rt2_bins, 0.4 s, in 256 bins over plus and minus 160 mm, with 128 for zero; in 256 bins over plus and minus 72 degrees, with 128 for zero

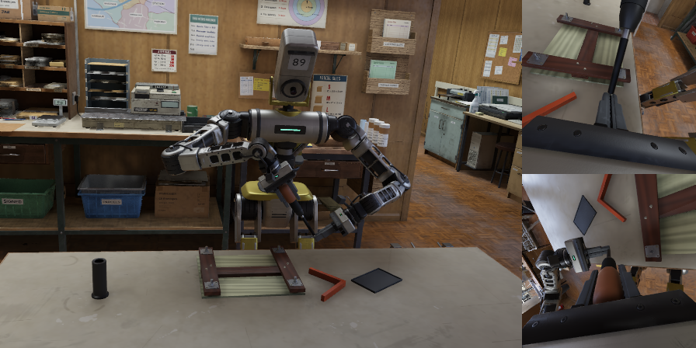R 364 -30 988, 0 58 -82, 1 -82 -58, 34. L 367 73 857, -3 -81 -59, -100 3 0, 1. Base. Camera 1874 -374 1515, -95 15 -28, 14 99 6

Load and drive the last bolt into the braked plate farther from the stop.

0 127 123 135 128 128 128 198 128 128 128 128 128 128 255 128 128 128
